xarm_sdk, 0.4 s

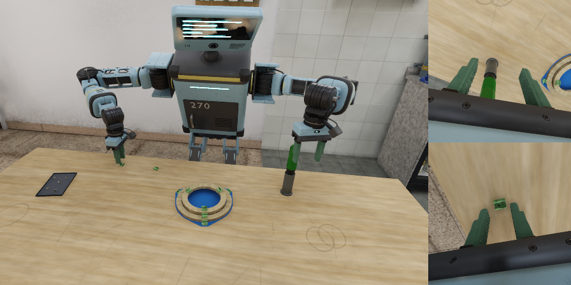R 341 -377 35, 0 0 -100, 100 2 0, 34. L 522 371 221, 1 0 -100, 27 -96 0, 66. Base. Camera 1271 146 656, -88 -9 -47, -12 99 2
right.set_servo_cartesian([341.0, -376.7, 35.3, -179.7, -0.2, 91.0])
right.set_gripper_position(264)
left.set_servo_cartesian([521.5, 371.1, 221.3, 179.9, -0.4, 15.4])
left.set_gripper_position(513)
base.move(0.0, 0.0, 0.0)

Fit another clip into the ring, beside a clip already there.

right.set_servo_cartesian([341.0, -376.9, 35.5, -179.7, -0.2, 91.0])
left.set_servo_cartesian([442.9, 360.1, 245.3, 179.9, 0.1, 5.5])
base.move(-0.1, -0.1, 0.0)
